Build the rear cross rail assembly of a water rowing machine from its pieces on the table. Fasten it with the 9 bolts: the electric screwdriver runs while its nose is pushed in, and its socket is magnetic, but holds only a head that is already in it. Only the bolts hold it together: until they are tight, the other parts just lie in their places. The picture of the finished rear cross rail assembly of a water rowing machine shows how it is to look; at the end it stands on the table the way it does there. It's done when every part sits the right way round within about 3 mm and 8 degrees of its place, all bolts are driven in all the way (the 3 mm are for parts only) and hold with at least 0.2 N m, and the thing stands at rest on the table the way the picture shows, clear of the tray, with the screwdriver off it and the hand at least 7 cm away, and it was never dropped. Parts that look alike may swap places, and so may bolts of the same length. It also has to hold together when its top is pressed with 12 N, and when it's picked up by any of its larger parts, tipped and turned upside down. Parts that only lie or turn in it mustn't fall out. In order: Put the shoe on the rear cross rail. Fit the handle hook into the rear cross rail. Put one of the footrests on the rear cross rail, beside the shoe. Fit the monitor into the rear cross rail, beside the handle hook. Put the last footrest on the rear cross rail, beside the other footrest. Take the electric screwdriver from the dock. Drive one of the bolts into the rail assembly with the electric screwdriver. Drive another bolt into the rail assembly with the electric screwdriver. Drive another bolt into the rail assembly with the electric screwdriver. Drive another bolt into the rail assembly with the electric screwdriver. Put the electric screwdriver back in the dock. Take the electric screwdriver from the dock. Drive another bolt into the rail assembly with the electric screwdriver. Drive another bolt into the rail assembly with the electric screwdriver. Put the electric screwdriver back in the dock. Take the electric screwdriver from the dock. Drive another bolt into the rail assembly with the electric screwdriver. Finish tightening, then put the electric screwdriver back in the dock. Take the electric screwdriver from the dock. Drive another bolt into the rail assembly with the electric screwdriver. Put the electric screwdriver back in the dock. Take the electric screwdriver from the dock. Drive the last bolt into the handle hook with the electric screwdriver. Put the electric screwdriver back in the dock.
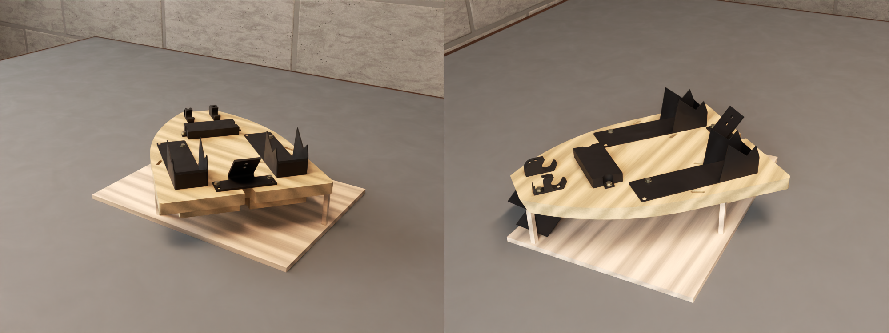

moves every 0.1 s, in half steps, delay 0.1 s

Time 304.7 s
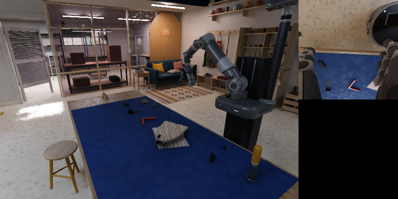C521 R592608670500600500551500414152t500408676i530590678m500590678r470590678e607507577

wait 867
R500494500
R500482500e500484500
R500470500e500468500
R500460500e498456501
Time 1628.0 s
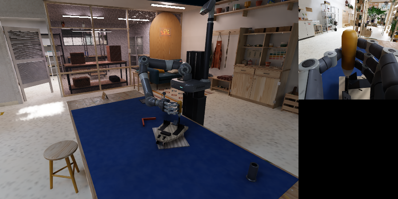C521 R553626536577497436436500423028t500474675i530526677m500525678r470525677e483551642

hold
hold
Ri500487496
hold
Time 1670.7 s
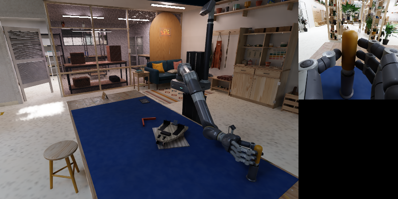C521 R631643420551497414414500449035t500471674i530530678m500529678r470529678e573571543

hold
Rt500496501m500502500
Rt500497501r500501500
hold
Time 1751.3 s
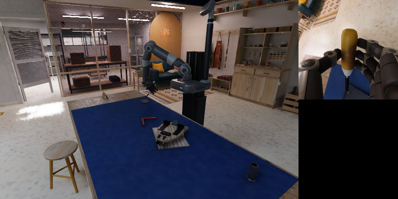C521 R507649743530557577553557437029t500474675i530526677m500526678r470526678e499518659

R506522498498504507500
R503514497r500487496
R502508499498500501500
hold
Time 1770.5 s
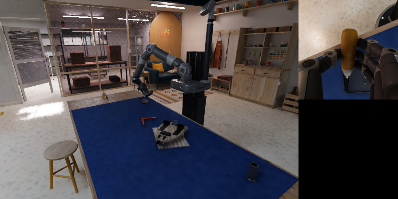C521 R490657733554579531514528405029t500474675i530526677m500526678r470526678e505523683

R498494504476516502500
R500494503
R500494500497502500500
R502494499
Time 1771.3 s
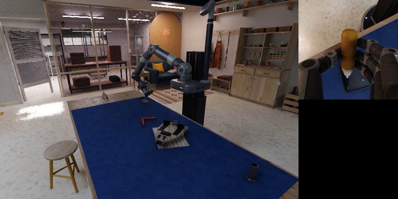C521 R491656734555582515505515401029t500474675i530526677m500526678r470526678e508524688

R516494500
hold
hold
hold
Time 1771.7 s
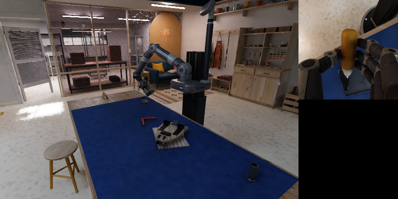C521 R495655734555582515505515401029t500474675i530525677m500526678r470526678e510521688

hold
hold
hold
hold
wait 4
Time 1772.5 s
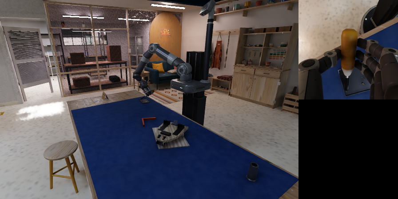C521 R494655734555582515505515401029t500474675i530525677m500526678r470526678e510522688

hold
hold
hold
hold
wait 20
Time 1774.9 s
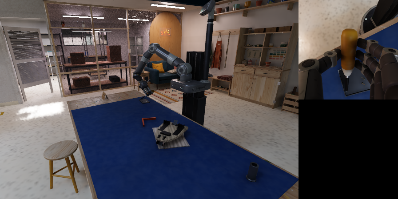C521 R494655734555582515505515401029t500474675i530525677m500526678r470526678e510522688

hold
hold
hold
hold
Rr500486495
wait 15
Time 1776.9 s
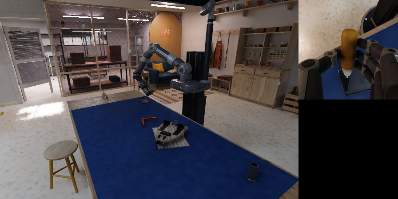C521 R494655734555582515505515401029t500474675i530526677m500525678r470526678e510522688

hold
hold
hold
hold
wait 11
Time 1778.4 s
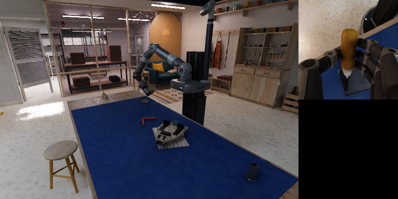C521 R494655734555582515505515401029t500474675i530526677m500525678r470526678e510522688

hold
hold
hold
hold
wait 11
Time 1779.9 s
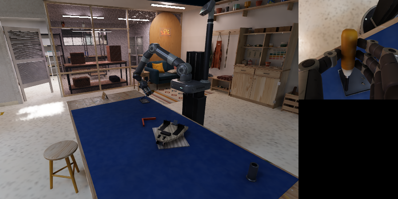C521 R494655734555582515505515401029t500474675i530526677m500525678r470526678e510522688

hold
hold
hold
hold
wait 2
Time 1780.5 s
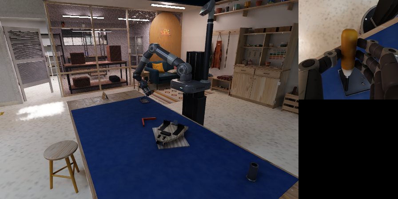C521 R494655734555582515505515401029t500474675i530526677m500525678r470526678e510522688

hold
hold
hold
hold
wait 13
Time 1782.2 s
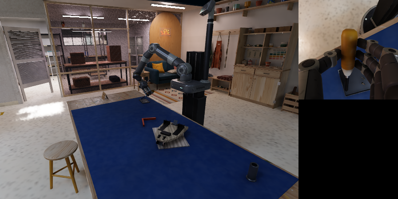C521 R494655734555582515505515401029t500474675i530526677m500525678r470526678e510522688

hold
hold
hold
hold
Rr500487496
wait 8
Rm500487496
hold
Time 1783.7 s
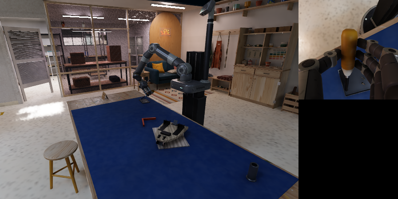C521 R494655734555582515505515401029t500474675i530525677m500525678r470526678e510522688

hold
hold
hold
hold
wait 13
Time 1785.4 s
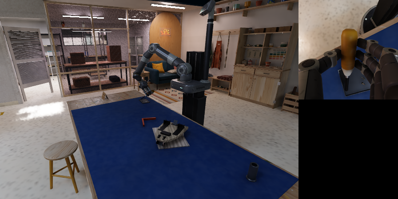C521 R494655734555582515505515401029t500474675i530526677m500526678r470526678e510522688

hold
hold
hold
hold
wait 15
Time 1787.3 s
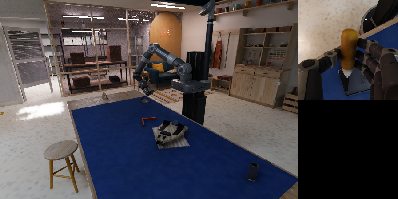C521 R494655734555582515505515401029t500474675i530526677m500526678r470526678e510522688

hold
hold
hold
hold
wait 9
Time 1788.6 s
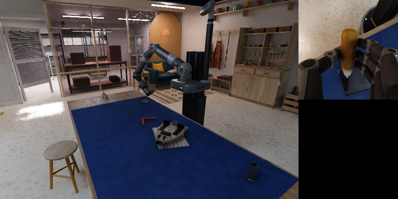C521 R494655734555582515505515401029t500474675i530526677m500526678r470526678e510522688

hold
hold
hold
hold
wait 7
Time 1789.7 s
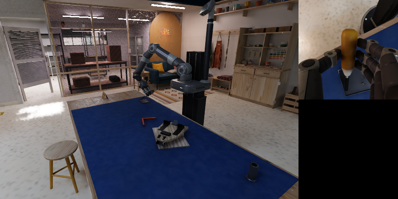C521 R494655734555582515505515401029t500474675i530526677m500526678r470526678e510522688

hold
hold
hold
hold
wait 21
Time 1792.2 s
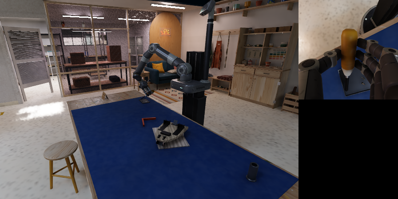C521 R494655734555582515505515401029t500474675i530526677m500526678r470526678e510522688

hold
hold
hold
hold
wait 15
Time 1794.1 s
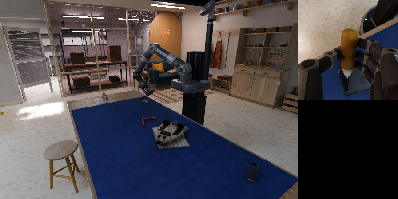C521 R494655734555582515505515401029t500474675i530526677m500526678r470526678e510522688

R499492496
R497486490
R491476476497502500500
R485468460496502498500
R480466441495502497500
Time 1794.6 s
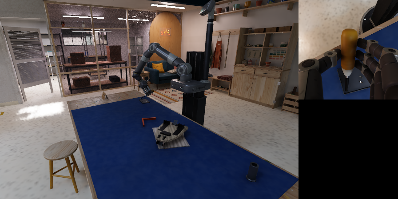C521 R493651730555582513504513401029t500474675i530526677m500526678r470526678e510518686

R478468423493504495500e498484476
R476472414493504495500
R479474411495504494500
R480476407495504494500
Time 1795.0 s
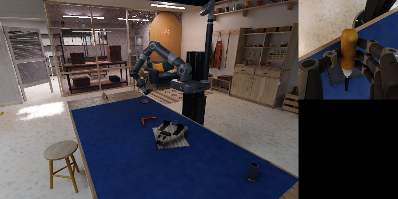C521 R489645715558581509502509400029t500474675i530526677m500526678r470526678e510516681

R484478405492504494500
R486480405492504494500
R489482405492504494500
R492482405492504491500
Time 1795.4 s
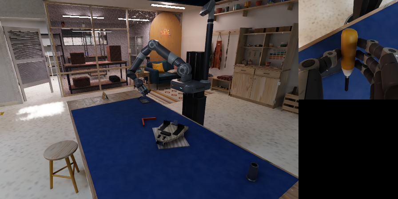C521 R485641694562579504500505400029t500474675i530526677m500526678r470526678e508513673

R495482406492504491500
R497482409494504492500
R499482408494504492500
R502482405492504491500
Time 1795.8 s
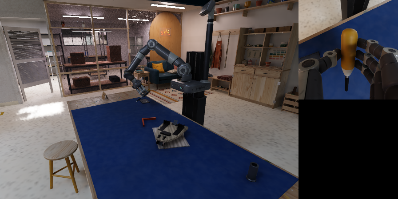C521 R484636670567574498497499400029t500474675i530526677m500526678r470526678e505512665

R505482405494504489500
R508480406494502489500e492502478
R510480406494502489500
R514480408494504489500
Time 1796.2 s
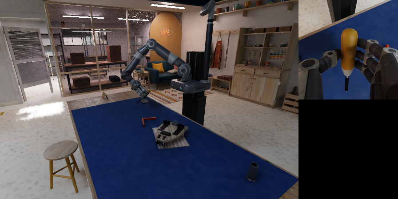C521 R485633651572569494495496400029t500474675i530525677m500526678r470526678e503512660

R516480406494504489500
R519480407494504489500
R522482407495502488500
R524486410495502488500
